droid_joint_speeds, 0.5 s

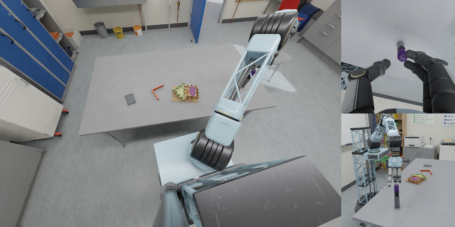R joints 43 54 -23 60 19 69 15, 573 -696 240, 0 0 -100, 19 -98 0, 35, tips 0 -32 173, 30 26 175, 0 26 176, -30 120 161. Torso joints 502. Base. Camera 3 185 875, 47 -13 -88, -26 -96 0

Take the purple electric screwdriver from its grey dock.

[0.04, 0.04, 0.00, -0.09, 0.00, 0.05, -0.01, 0.63, 0.000, -0.018, 0.005, 0.000, 0.019, 0.004, 0.000, 0.019, 0.004, 0.000, 0.008, -0.007, 0.000, 0.000, 0.000, 0.000]
